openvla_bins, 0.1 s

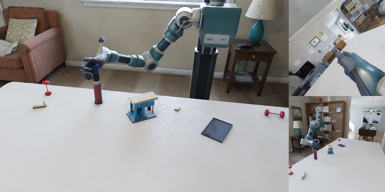R -216 -116 1070, 51 51 -69, -86 21 -47, 0, tips 65 96 80, 23 80 105, 5 84 111, -13 78 106, -32 68 91. Base. Camera 662, 1 -86 -51

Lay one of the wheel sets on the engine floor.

119 122 125 128 128 128 0 128 128 128 128 128 128 128 128 128 128 128 128 128 128 128 128 128 128
